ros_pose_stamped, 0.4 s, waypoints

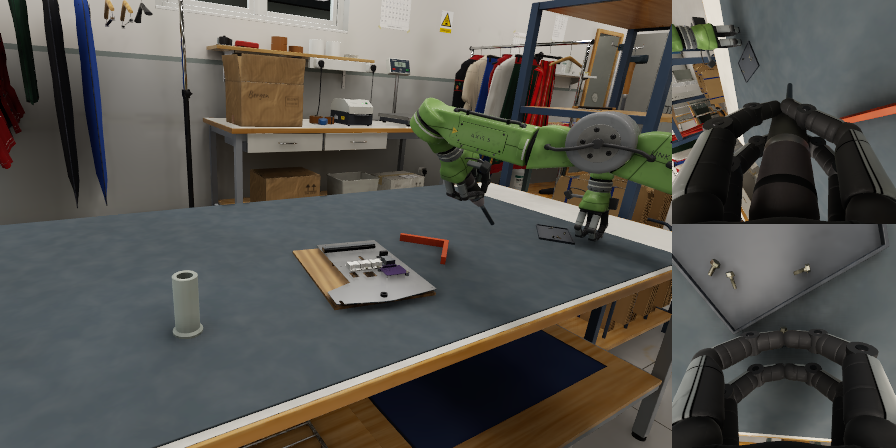R 480 -268 12, -3 -1 -100, 17 -99 0, 0, tips 18 -6 130, 18 7 130, -18 6 130, -18 -6 130. L 555 171 177, 9 -74 -66, -1 67 -75, 0, tips 22 4 141, 18 -10 143, -18 -9 143, -18 17 145. Base. Camera -129 990 404, 81 -50 -31, -51 -86 6
right_pose: {position: {x: 0.4801, y: -0.2677, z: 0.0116}, orientation: {x: 0.996, y: 0.085, z: -0.017, w: 0.001}}
right_gripper: {position: 0.0000}
right_thumb: {thumb_x: 0.0182, thumb_y: -0.0058, thumb_z: 0.1298}
right_index: {index_x: 0.0184, index_y: 0.0069, index_z: 0.1300}
right_middle: {middle_x: -0.0184, middle_y: 0.0059, middle_z: 0.1298}
right_ring: {ring_x: -0.0184, ring_y: -0.0058, ring_z: 0.1300}
left_pose: {position: {x: 0.5548, y: 0.1714, z: 0.1775}, orientation: {x: -0.021, y: 0.912, z: -0.408, w: 0.038}}
left_gripper: {position: 0.0000}
left_thumb: {thumb_x: 0.0220, thumb_y: 0.0037, thumb_z: 0.1413}
left_index: {index_x: 0.0184, index_y: -0.0095, index_z: 0.1435}
left_middle: {middle_x: -0.0184, middle_y: -0.0086, middle_z: 0.1434}
left_ring: {ring_x: -0.0184, ring_y: 0.0171, ring_z: 0.1452}
base: {forward: 0.0000, left: 0.0000, turn_left: 0.000}

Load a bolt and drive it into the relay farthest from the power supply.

right_pose: {position: {x: 0.4799, y: -0.2668, z: 0.0195}, orientation: {x: 0.996, y: 0.085, z: -0.018, w: 0.001}}
right_thumb: {thumb_x: 0.0182, thumb_y: -0.0003, thumb_z: 0.1263}
right_index: {index_x: 0.0184, index_y: -0.0026, index_z: 0.1245}
right_middle: {middle_x: -0.0184, middle_y: -0.0037, middle_z: 0.1243}
right_ring: {ring_x: -0.0184, ring_y: 0.0047, ring_z: 0.1236}
left_pose: {position: {x: 0.5546, y: 0.1721, z: 0.1783}, orientation: {x: -0.021, y: 0.912, z: -0.408, w: 0.038}}
left_thumb: {thumb_x: 0.0181, thumb_y: -0.0033, thumb_z: 0.1365}
left_index: {index_x: 0.0184, index_y: 0.0124, index_z: 0.1310}
left_middle: {middle_x: -0.0184, middle_y: 0.0119, middle_z: 0.1309}
left_ring: {ring_x: -0.0184, ring_y: -0.0112, ring_z: 0.1319}
base: {forward: 0.0000, left: -0.0003, turn_left: -0.001}
